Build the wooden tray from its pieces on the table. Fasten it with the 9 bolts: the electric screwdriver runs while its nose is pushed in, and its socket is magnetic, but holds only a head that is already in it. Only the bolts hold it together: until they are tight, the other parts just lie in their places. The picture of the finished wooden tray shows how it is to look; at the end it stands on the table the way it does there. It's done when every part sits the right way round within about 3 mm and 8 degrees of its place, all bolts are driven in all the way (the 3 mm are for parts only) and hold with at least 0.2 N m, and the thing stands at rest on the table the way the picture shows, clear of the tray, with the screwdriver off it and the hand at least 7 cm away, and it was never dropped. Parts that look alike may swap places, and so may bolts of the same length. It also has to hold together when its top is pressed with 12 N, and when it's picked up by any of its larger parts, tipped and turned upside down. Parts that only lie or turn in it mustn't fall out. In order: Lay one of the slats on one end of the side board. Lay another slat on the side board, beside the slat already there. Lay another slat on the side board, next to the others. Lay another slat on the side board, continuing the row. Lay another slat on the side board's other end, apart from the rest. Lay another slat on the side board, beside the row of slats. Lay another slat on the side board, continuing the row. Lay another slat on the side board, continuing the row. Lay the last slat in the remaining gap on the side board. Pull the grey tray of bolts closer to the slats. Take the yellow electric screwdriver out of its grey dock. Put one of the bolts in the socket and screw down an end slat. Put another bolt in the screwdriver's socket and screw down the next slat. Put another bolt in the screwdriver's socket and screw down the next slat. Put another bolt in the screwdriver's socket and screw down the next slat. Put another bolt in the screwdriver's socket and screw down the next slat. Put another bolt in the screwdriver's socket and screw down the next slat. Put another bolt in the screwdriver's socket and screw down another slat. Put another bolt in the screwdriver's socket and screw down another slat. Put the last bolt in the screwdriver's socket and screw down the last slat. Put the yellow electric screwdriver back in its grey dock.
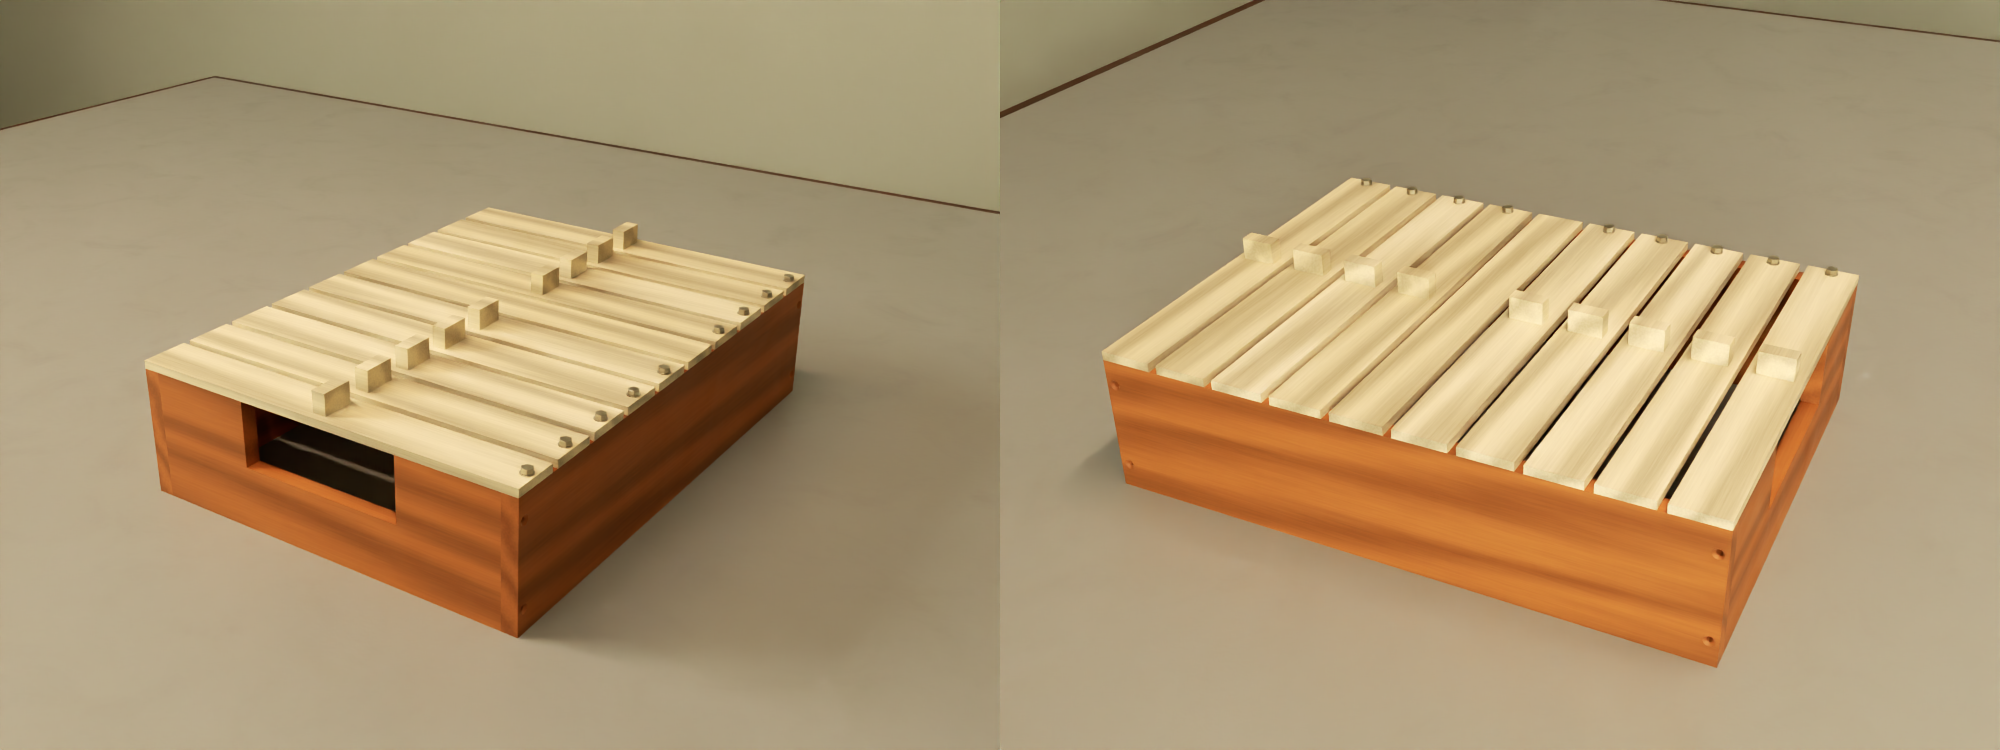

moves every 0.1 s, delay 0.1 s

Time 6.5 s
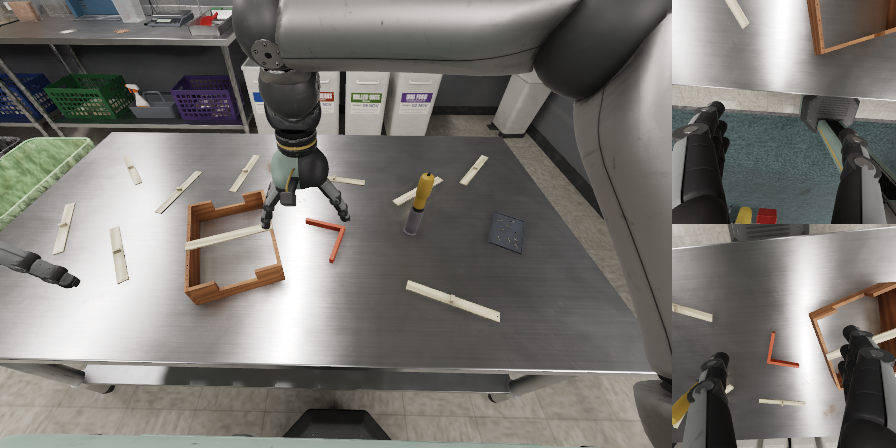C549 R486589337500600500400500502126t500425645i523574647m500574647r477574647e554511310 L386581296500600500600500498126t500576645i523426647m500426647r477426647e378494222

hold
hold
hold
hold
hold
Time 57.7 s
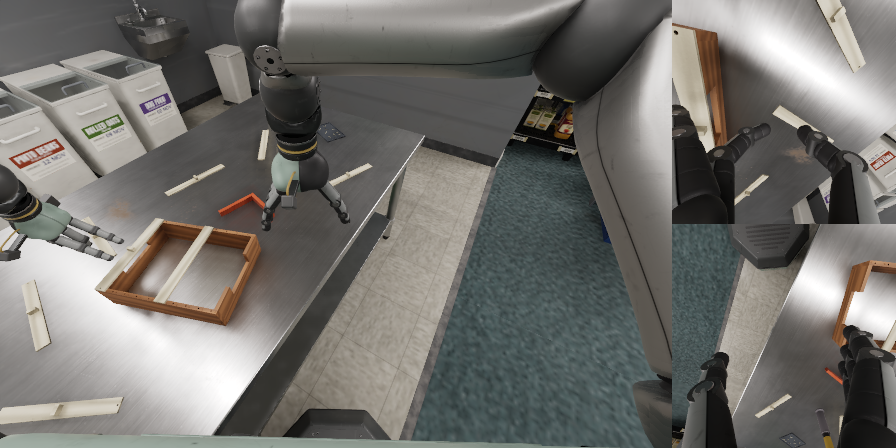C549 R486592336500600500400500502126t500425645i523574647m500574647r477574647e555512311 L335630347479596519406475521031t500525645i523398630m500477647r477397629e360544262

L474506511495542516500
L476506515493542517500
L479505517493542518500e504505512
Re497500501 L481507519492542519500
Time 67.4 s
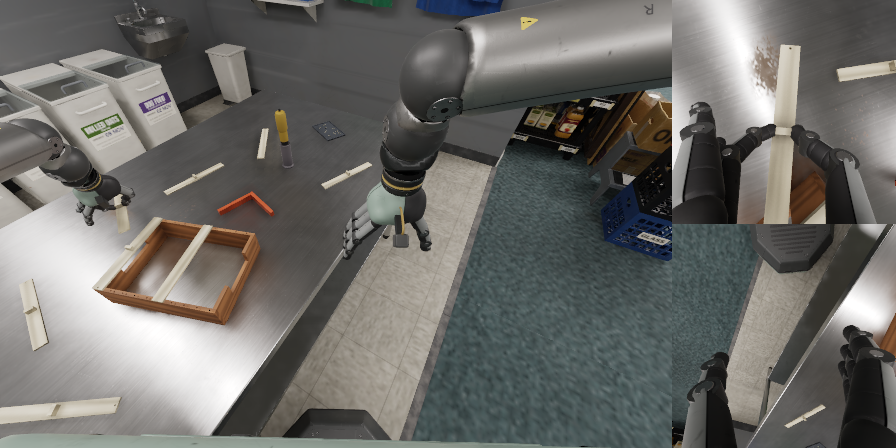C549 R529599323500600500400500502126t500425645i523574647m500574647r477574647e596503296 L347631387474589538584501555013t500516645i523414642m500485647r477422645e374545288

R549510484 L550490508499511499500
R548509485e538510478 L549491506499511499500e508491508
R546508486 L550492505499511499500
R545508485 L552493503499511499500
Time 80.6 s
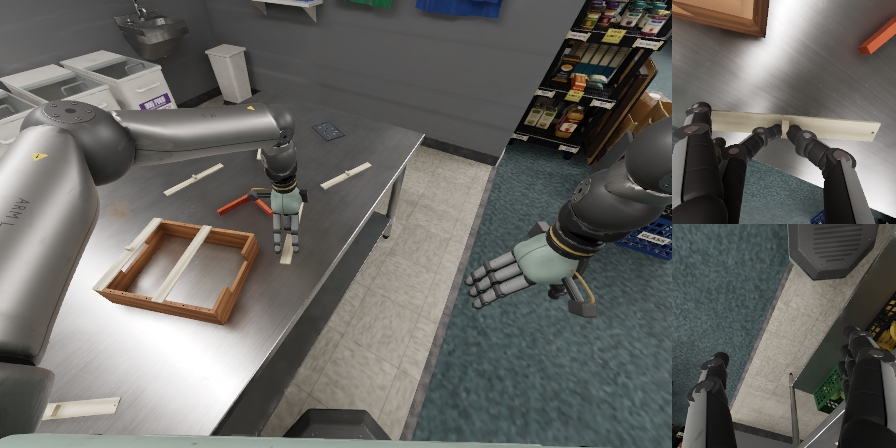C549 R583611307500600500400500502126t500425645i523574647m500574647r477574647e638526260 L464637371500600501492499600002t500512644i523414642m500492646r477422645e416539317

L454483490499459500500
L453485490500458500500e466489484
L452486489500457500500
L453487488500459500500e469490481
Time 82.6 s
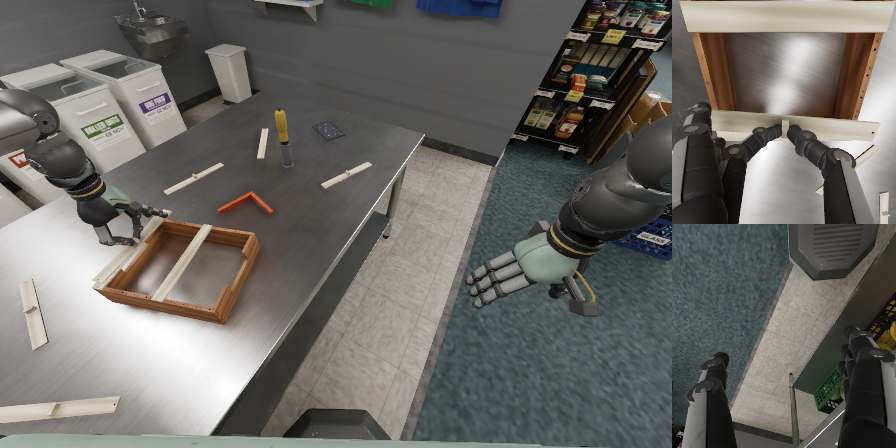C549 R583610307500600500400500502126t500425645i523574647m500574647r477574647e638526261 L374626350501600500478500402002t500512644i523414642m500492646r477422645e368539279

L500500498500499501500
hold
L501499499500500500500
hold
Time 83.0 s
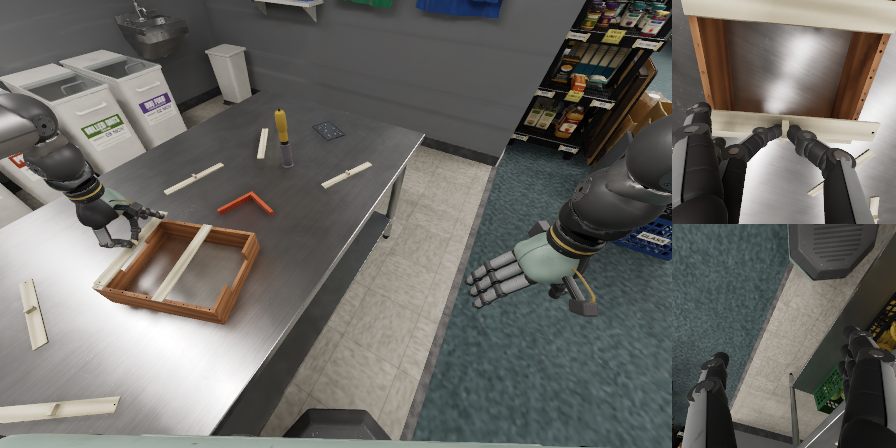C549 R583610307500600500400500502126t500425645i523574647m500574647r477574647e638526261 L373627350500600500481500402002t500512644i523414642m500492646r477422645e368539279

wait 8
L500500499
L500505499501500500500e501499502
L500512499
L500515499
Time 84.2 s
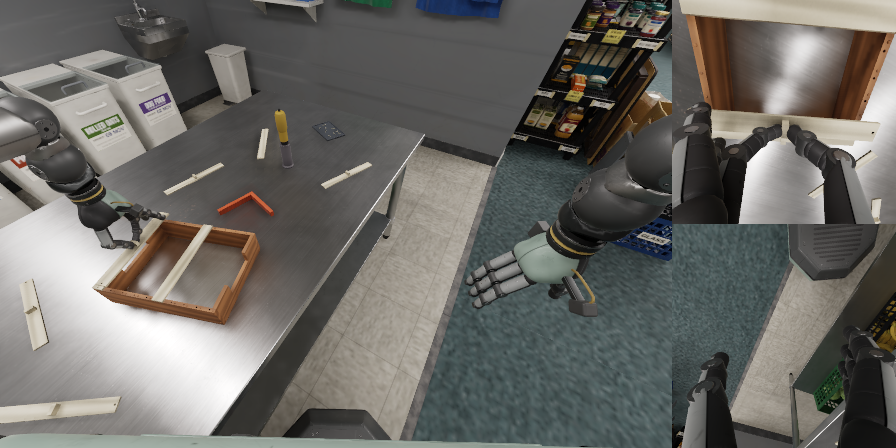C549 R583611307500600500400500502126t500425645i523574647m500574647r477574647e638526261 L373630350500600501481501402002t500512644i523414642m500492646r477422645e368539279

L499515499501499500500
L500509500
L500505498
L500501498
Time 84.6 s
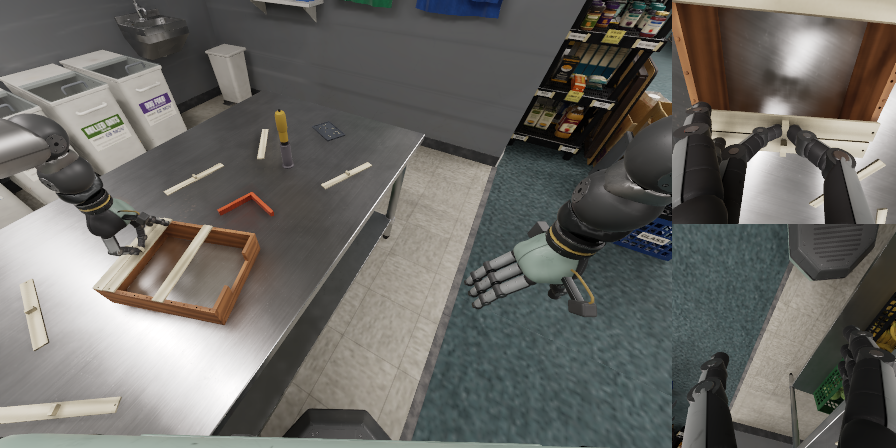C549 R583611307500600500400500502126t500425645i523574647m500574647r477574647e638526261 L373635350500600501482501402002t500512644i523414642m500492646r477422645e367541279

L500500497
L501499498
L501499499
L501499500m500519490
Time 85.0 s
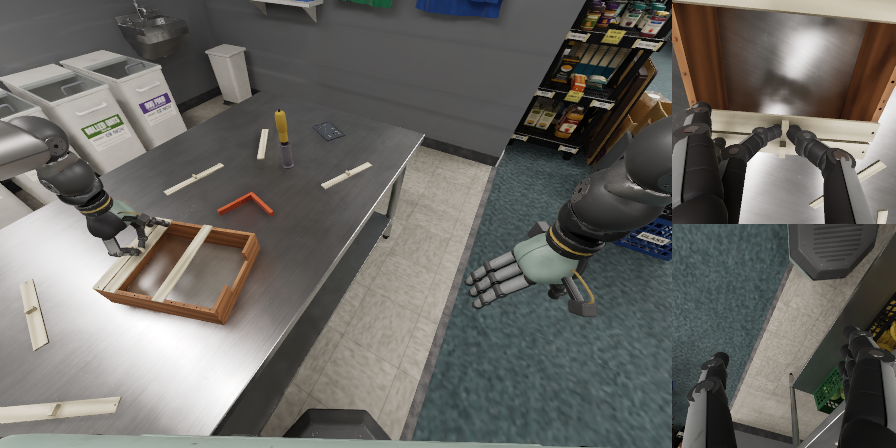C549 R583611307500600500400500502126t500425645i523574647m500574647r477574647e638526261 L373635350500600502482501402002t500512644i523414642m500492646r477422645e367541279

L501499501
L500499500
L499499500
L498499499
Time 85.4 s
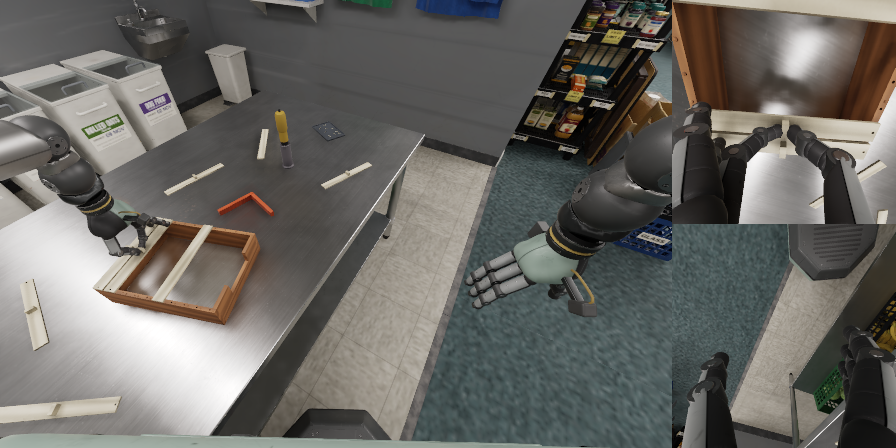C549 R583611307500600500400500502126t500425645i523574647m500574647r477574647e638526261 L373635350500600501482501402002t500512645i523414642m500492646r477422645e367541279

L499499498
hold
L500500498t500491496m500515493
Lt500497499m500505498
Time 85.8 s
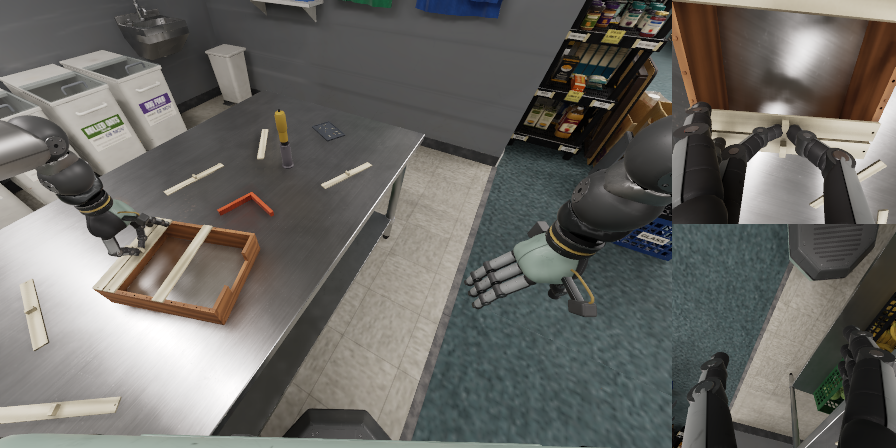C549 R583611307500600500400500502126t500425645i523574647m500574647r477574647e638526261 L372635350500600502482502402002t500512644i523414642m500492646r477422645e367542279

Lt500501500m500499500
hold
Lt500501500
Lt500502500m500500499
Lt500504500m500498500
Lt500507500i500495496m500494499r500492496
L501499499t500507501i500491494m500494500r500484491
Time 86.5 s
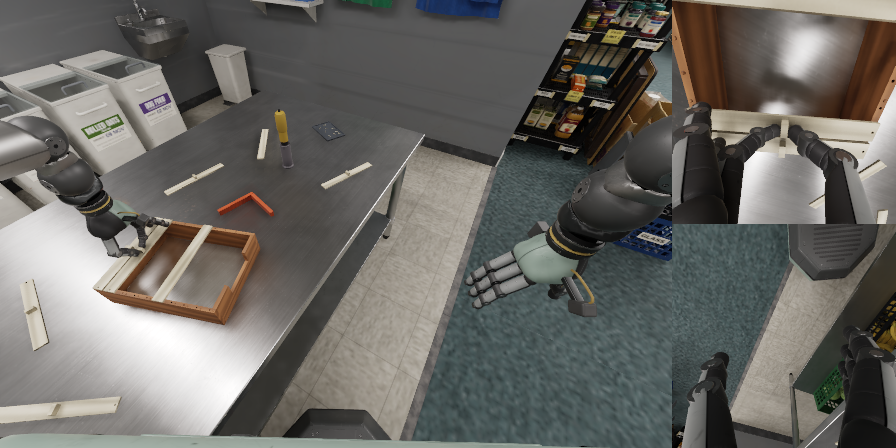C549 R583611307500600500400500502126t500425645i523574647m500574647r477574647e638526261 L372635350500600501482501402010t500515644i523414641m500488646r477421644e367542279

L501499499t500507501i500487490m500496500r500483490
Lt500506501i500490492r500485490
Lr500490492
L500498499t500501500i500493494r500493494
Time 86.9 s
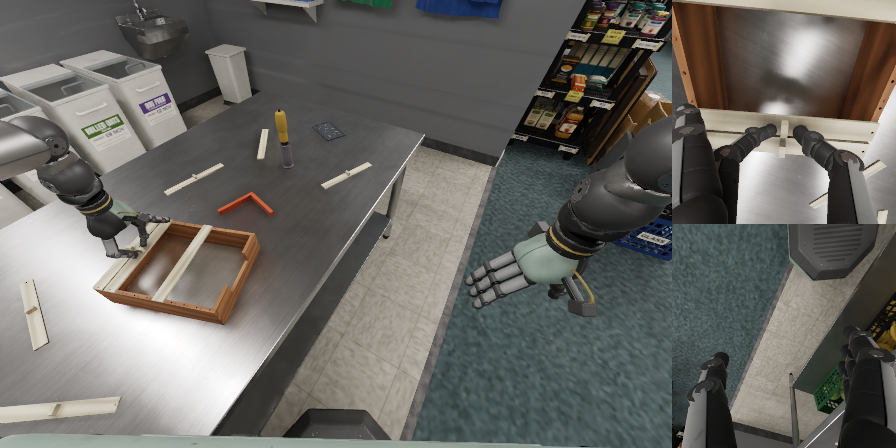C549 R583611307500600500400500502126t500425645i523574647m500574647r477574647e638526261 L373635350500600501482501402019t500521645i523405635m500484646r477402633e367541279

L500495499i500495496
L501490500i500497497m500498500
L502483500t500499500i500496496
L501478499m500497500
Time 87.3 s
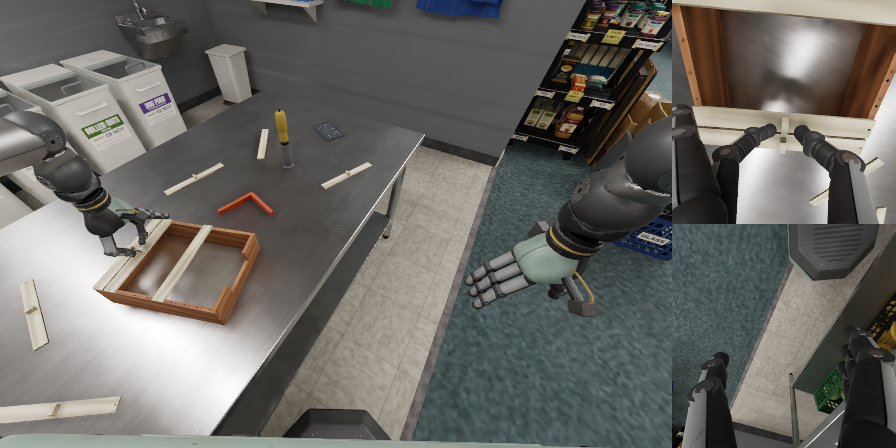C549 R583611307500600500400500502126t500425645i523574647m500574647r477574647e638526261 L373631350500600502482502402021t500521645i523401632m500483646r477398629e367540278

L501480499
L500486499
L500493499
hold
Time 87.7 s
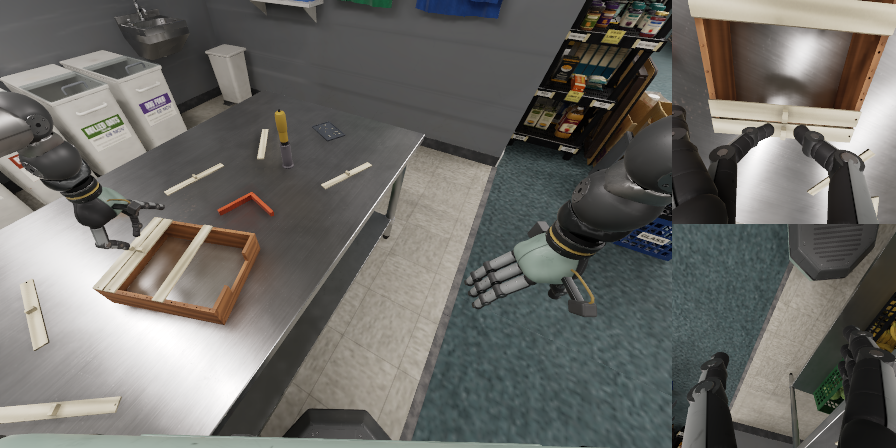C549 R583611307500600500400500502126t500425645i523574647m500574647r477574647e638526261 L373625350500600502482502402022t500520645i523398629m500481646r477398629e367539278

hold
Lt500501500
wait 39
L497499497500499500500
L492500495500497500500
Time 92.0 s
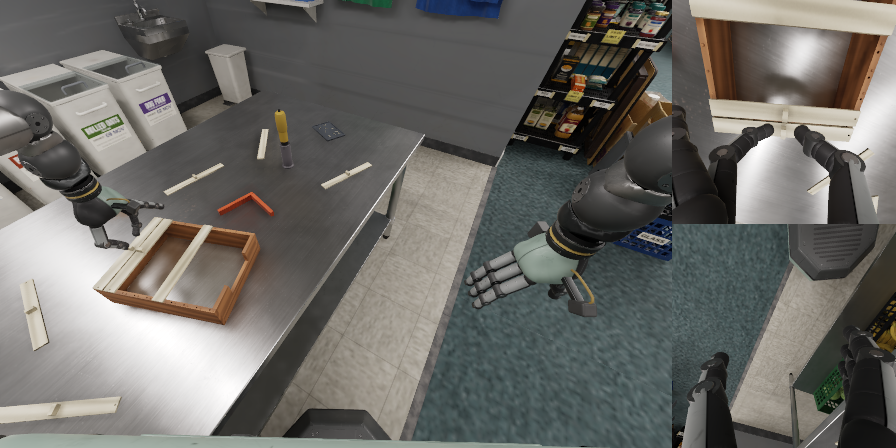C549 R583611307500600500400500502126t500425645i523574647m500574647r477574647e638526261 L372625350500600501482501402023t500521645i523397629m500481646r477398629e367539278

L483503491500493500500
L474506486500489500500
L466507481500485500500e492504486
L461507479500483500500
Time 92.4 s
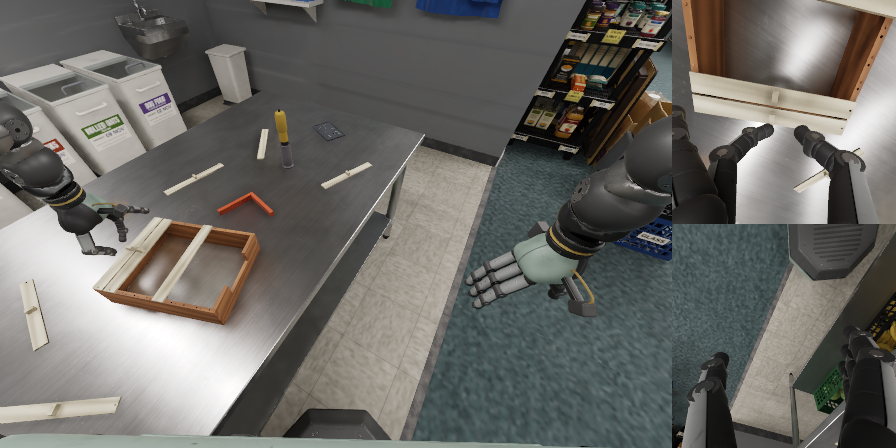C549 R583611307500600500400500502126t500425645i523574647m500574647r477574647e638526261 L362628344500600501498501400023t500521645i523397629m500481646r477398629e364541272

L459507478500482500500
L458508476500481500500
L457509476500481500500
L457510476500481500500
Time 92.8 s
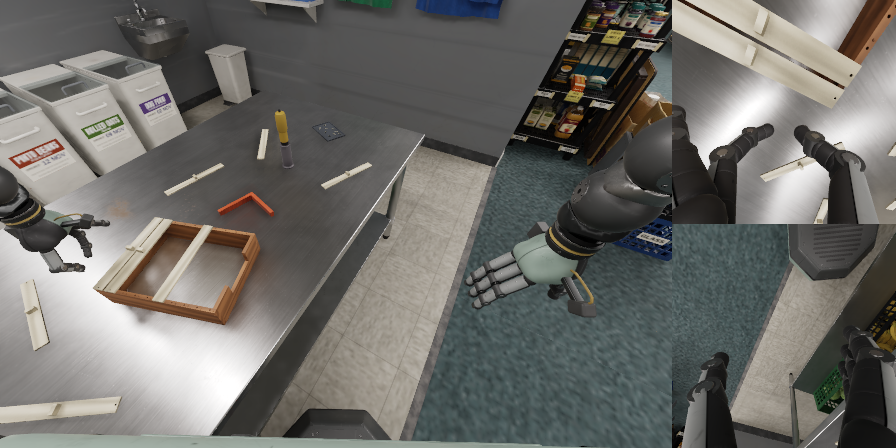C549 R583611307500600500400500502126t500425645i523574647m500574647r477574647e638526261 L343632335500600501526501403023t500521645i523397629m500481646r477398629e360544265

L457510477500481500500
L456508478500481501500
L457508477499482501500
L458508476500482500500
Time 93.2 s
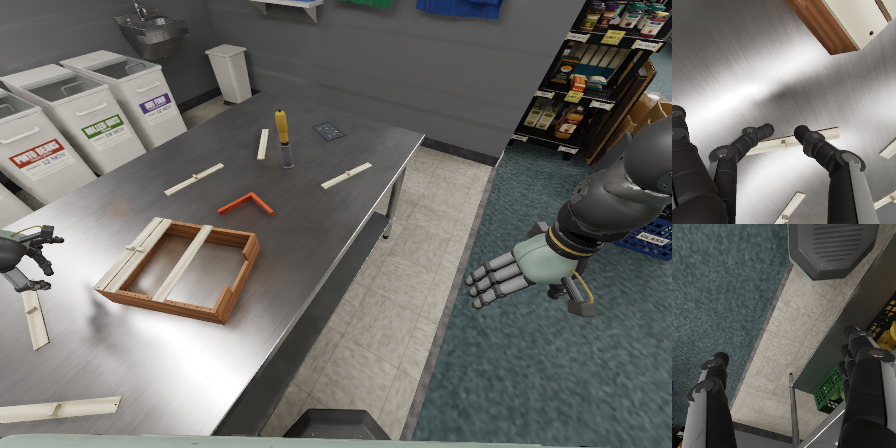C549 R583611307500600500400500502126t500425645i523574647m500574647r477574647e638526261 L324636325500600500552500414023t500521645i523397629m500481646r477398629e360547264

L462507478500483501500
L467505482500485501500
L476503487500490501500
L485502492500494501500e504501511
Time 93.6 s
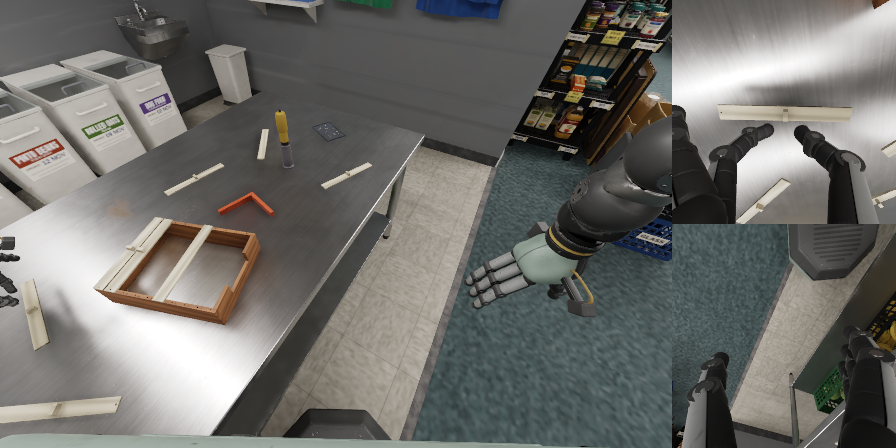C549 R583611307500600500400500502126t500425645i523574647m500574647r477574647e638526261 L310640318500600501569500428023t500521645i523397629m500481646r477398629e361550268

L494500497500497501500
hold
hold
hold
hold
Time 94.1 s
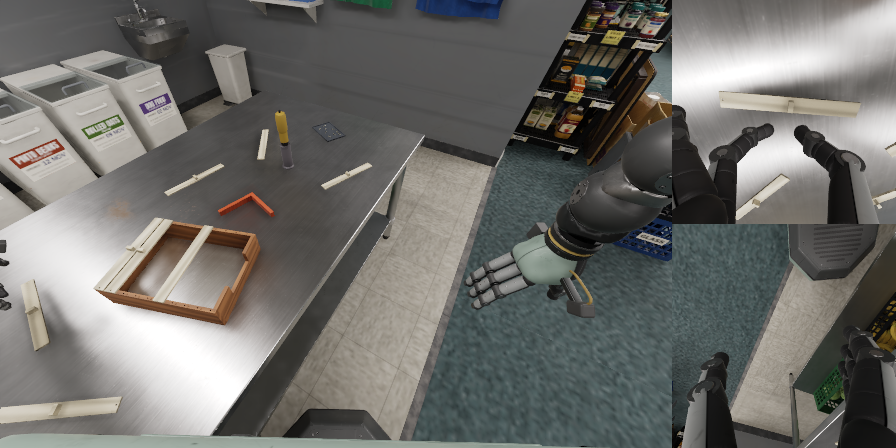C549 R583611307500600500400500502126t500425645i523574647m500574647r477574647e638526261 L308640317499600500571501429023t500521645i523397629m500481646r477398629e362550269

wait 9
L502500499
L504506499
L505514499
L506522499
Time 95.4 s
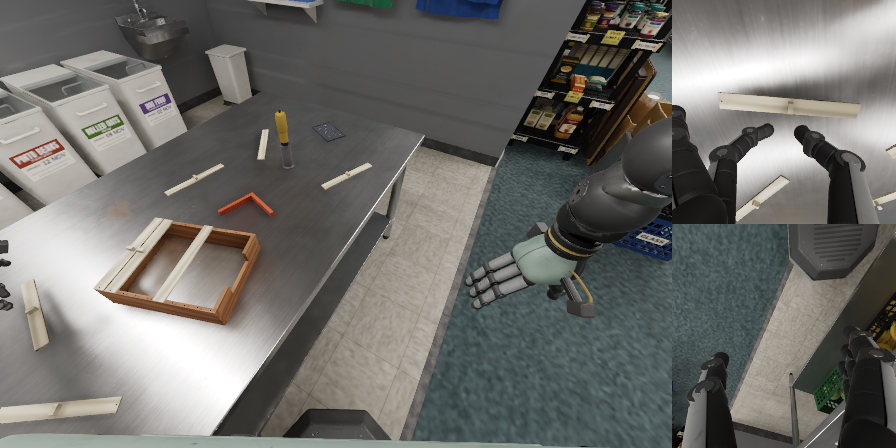C549 R583611307500600500400500502126t500425645i523574647m500574647r477574647e638526261 L309643317499600500571501429023t500521645i523397629m500481646r477398629e361551268

L507526499
L506521499500501500500
L504513499
L502507499
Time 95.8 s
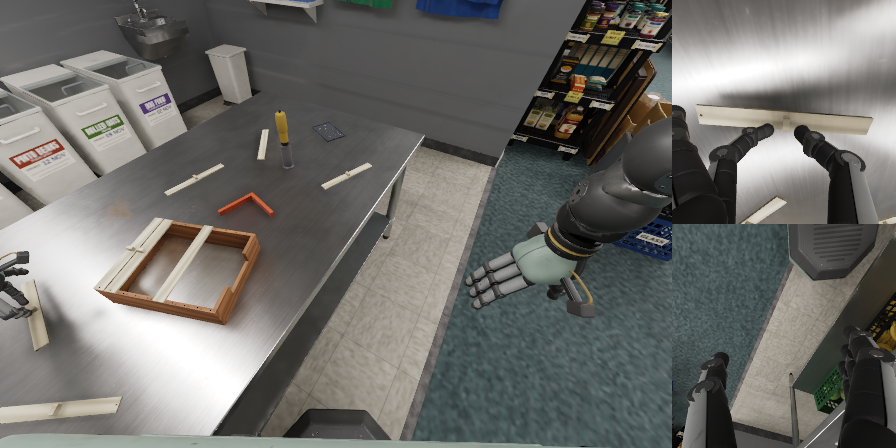C549 R583611307500600500400500502126t500425645i523574647m500574647r477574647e638526261 L311653317500600500570500429023t500521645i523397629m500481646r477398629e362554268

L501503499
L501500499
hold
Lt500499500m500501500
